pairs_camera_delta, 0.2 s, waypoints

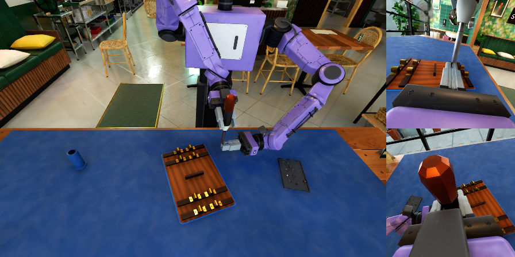R 120 -15 616, 14 95 -29, -98 11 -14, 35. L 126 71 714, -98 11 -14, -17 -67 72, 3. Base. Camera 634, 2 -74 -68

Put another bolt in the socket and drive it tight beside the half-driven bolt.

R: position x=+0 y=+0 z=+1 rotation rx=+0.0 ry=-0.1 rz=+0.2 grip=-9 | L: position x=+0 y=+0 z=+0 rotation rx=-0.1 ry=-0.2 rz=+0.3 grip=+3
